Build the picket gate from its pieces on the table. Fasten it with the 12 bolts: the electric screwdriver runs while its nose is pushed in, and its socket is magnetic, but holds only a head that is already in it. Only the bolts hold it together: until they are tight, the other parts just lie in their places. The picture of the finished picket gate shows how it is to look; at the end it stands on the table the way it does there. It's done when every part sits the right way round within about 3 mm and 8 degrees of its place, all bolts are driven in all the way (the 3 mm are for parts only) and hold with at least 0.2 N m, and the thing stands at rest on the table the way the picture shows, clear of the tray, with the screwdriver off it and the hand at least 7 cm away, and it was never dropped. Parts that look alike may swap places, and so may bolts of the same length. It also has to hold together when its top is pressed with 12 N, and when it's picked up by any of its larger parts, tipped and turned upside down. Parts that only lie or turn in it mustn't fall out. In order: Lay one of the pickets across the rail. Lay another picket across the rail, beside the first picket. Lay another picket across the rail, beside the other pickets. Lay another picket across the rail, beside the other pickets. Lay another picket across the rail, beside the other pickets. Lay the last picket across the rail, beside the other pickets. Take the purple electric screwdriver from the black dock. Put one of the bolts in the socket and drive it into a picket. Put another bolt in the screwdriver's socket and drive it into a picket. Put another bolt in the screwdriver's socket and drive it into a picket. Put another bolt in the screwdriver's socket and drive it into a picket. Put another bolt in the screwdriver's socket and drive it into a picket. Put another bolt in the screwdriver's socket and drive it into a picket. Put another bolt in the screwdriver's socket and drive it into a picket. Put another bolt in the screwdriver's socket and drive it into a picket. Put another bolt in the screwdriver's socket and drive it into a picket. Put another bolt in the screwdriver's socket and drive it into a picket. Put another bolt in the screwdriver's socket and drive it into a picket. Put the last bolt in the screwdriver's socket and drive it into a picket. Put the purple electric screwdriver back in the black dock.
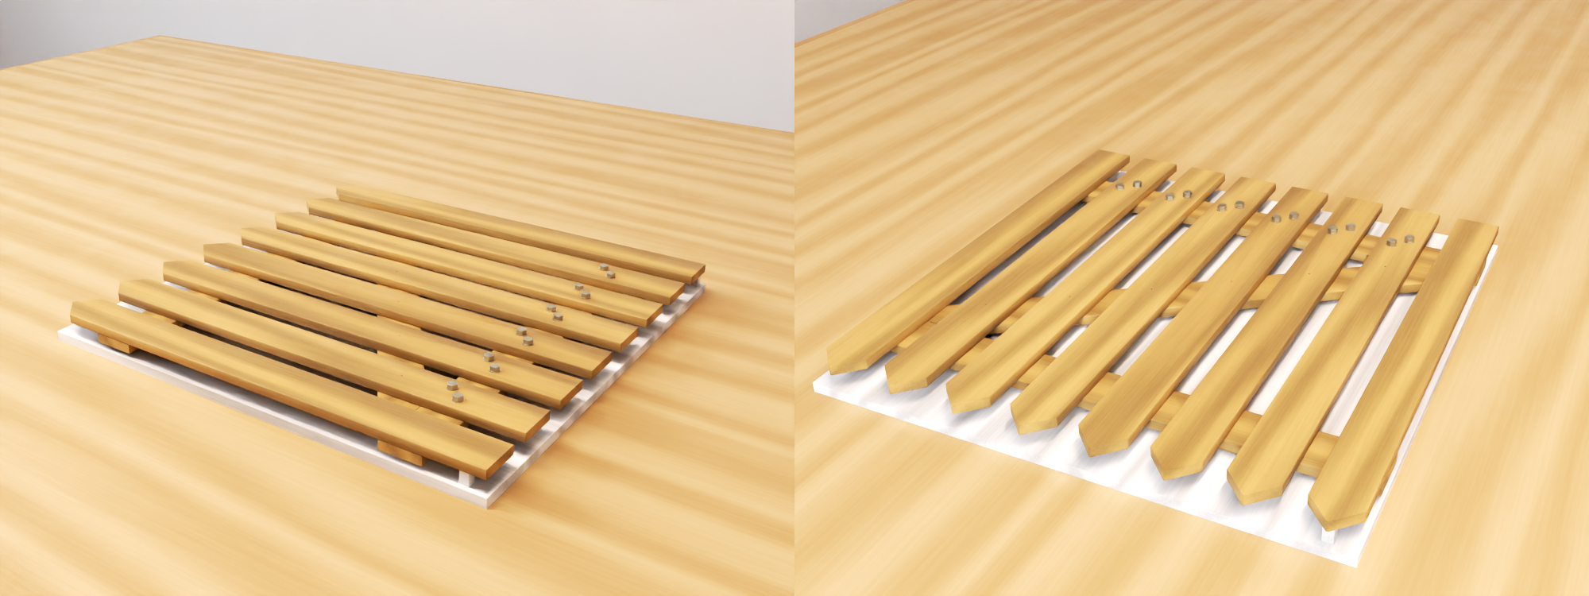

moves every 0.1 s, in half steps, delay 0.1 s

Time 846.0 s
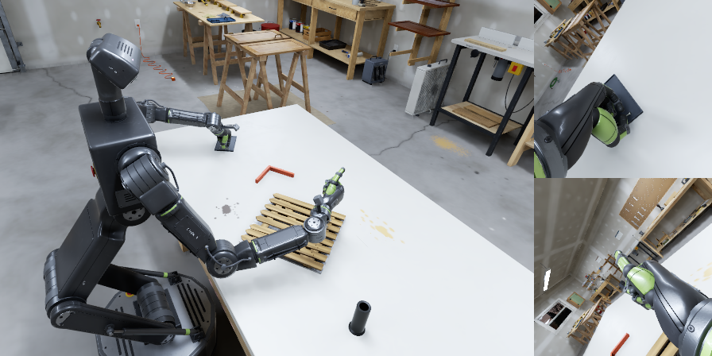C536 R557678497475489596596485523000t568593579i522537569m506532558r489529556l473537569e475701422 L459734631504600498478499403000t517463606i518442608m507457574r490460566l478461560e374674600

L501508498
L498508499
L498508499
L498508499
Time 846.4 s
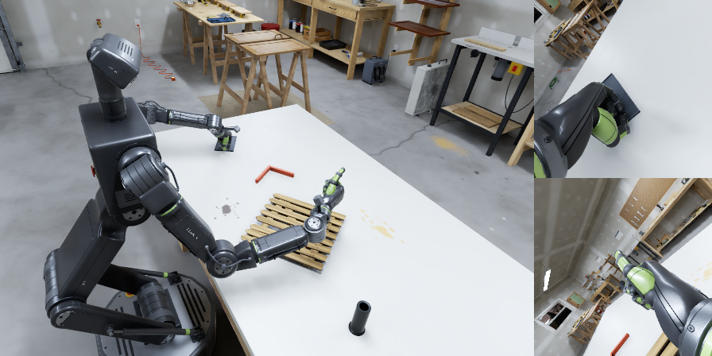C536 R557677497475489596596485523000t568593579i522537569m506532558r489529556l473537569e475701422 L459736631505600499478500403000t517463605i518442608m507457574r490460566l478461560e375675599

L498498499t501501501
Lt501501502
Lt501502502
hold
